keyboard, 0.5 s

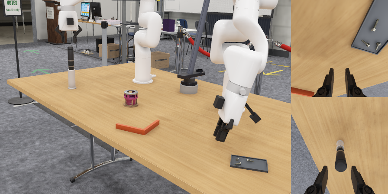R -411 235 1818, 0 100 -1, 91 0 41, 50. L 264 436 1036, -26 96 1, 1 1 -100, 24. Camera 510, 1 29 96, 100 -2 0

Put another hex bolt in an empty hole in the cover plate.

L> d47 f14 s80 k3 q5 j31
